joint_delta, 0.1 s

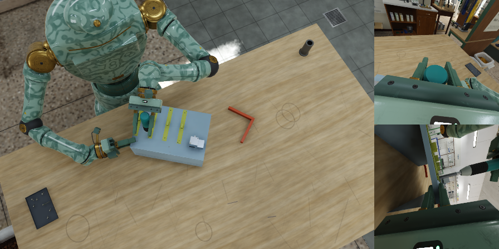R joints 47 40 -42 102 143 -48 25, 531 -50 129, 15 99 1, -1 -1 100, 12. L joints 91 25 -54 123 66 -94 78, 577 2 325, 78 -51 -35, -54 -84 1, 43. Torso joints 188. Base. Camera 943 8 1384, -29 13 -95, 43 90 0

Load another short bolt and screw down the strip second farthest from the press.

R499501498496499497500488 L495502496505494499499499 B500500500
